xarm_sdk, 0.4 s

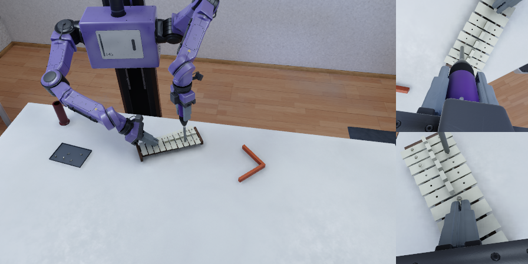R 557 167 48, 0 74 -67, 100 0 1, 2. L 543 294 190, 1 -1 -100, -82 -57 0, 37. Base. Camera 1466 341 1040, -70 1 -72, 2 100 -1
right.set_servo_cartesian([556.9, 166.8, 48.2, 179.4, -48.1, 90.4])
right.set_gripper_position(15)
left.set_servo_cartesian([542.6, 294.1, 190.4, -179.7, -1.1, -54.9])
left.set_gripper_position(337)
base.move(0.0, 0.0, 0.0)

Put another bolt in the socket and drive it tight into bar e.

right.set_servo_cartesian([557.0, 167.8, 44.1, 179.5, -47.8, 90.4])
right.set_gripper_position(0)
left.set_servo_cartesian([543.4, 294.9, 182.2, -179.7, -1.0, -54.9])
left.set_gripper_position(246)
